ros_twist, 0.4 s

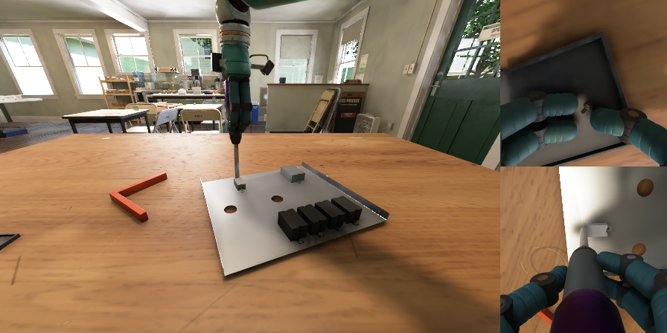R 601 35 159, -2 4 -100, -94 -35 0, 19, tips 0 -19 145, 12 19 147, -12 16 146. L 377 506 4, -1 0 -100, 36 93 0, 9, tips 0 14 129, 12 -12 130, -12 -12 131. Base. Head 0 24. Camera 194 0 235, 91 0 -41, 0 -100 0

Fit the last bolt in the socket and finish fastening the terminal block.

right_twist: {linear: {x: 0.001, y: 0.001, z: -0.002}, angular: {x: 0.00, y: 0.00, z: 0.00}}
right_gripper: {position: 0.004}
right_thumb: {thumb_x: 0.000, thumb_y: 0.000, thumb_z: 0.000}
right_index: {index_x: 0.000, index_y: 0.000, index_z: 0.000}
right_middle: {middle_x: 0.000, middle_y: 0.000, middle_z: 0.000}
left_twist: {linear: {x: 0.001, y: 0.001, z: -0.003}, angular: {x: 0.00, y: 0.00, z: 0.00}}
left_gripper: {position: 0.006}
left_thumb: {thumb_x: 0.000, thumb_y: -0.007, thumb_z: 0.000}
left_index: {index_x: 0.000, index_y: 0.006, index_z: 0.000}
left_middle: {middle_x: 0.000, middle_y: 0.006, middle_z: 0.000}
cmd_vel: {linear: {x: 0.000, y: 0.000}, angular: {z: 0.000}}
head: {pan: 0.00, tilt: 0.00}
